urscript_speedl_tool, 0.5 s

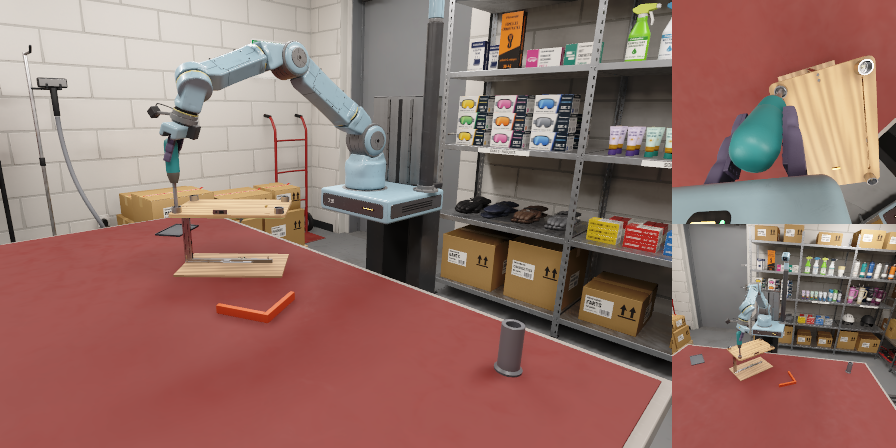R -424 123 1155, -34 94 3, 8 0 100, 34. Base. Camera 450, 0 26 97, 100 -1 0

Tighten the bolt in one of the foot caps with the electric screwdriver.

speedl(in_tool([0.000, 0.002, -0.002, 0.00, 0.00, 0.00]), a=5)
rq_move(255)
set_base([0.000, 0.000, 0.000])
